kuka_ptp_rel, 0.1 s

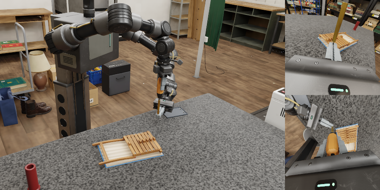R joints 116 0 -117 85 -67 29 -57, 540 -39 278, -2 -2 -100, 78 -62 0, 31. L joints 61 27 -108 84 14 20 -118, 538 -29 101, 17 -97 -17, -99 -17 0, 2. Torso joints 744. Base. Camera 1051 -1158 829, -43 79 -44, 86 50 5

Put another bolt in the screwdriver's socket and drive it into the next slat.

R: PTP_REL {A1 -0.03, A2 0.00, A3 0.13, A4 0.26, A5 0.02, A6 -0.15, A7 0.28}
R: GRIP(0.0)
L: PTP_REL {A1 0.02, A2 0.00, A3 -0.01, A4 0.07, A5 -0.01, A6 -0.07, A7 -0.03}
L: GRIP(3.1)
